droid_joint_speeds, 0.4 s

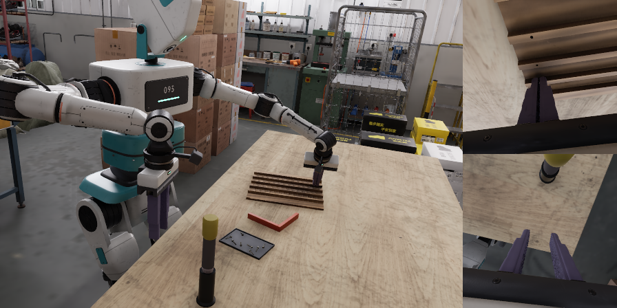R joints 119 64 -122 110 -80 81 22, 420 -331 177, 0 0 -100, 34 -94 0, 38. L joints 69 44 -82 58 57 -95 -52, 507 516 37, -20 47 -86, -92 -39 0, 2. Torso joints 352. Base. Camera 982 -924 678, -50 80 -35, 83 55 7

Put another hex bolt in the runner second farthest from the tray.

[0.00, 0.00, 0.00, 0.00, 0.00, 0.00, 0.00, 0.70, -0.02, 0.00, 0.00, 0.01, 0.00, 0.01, 0.01, 1.00, 0.000, 0.000, 0.000, 0.000]
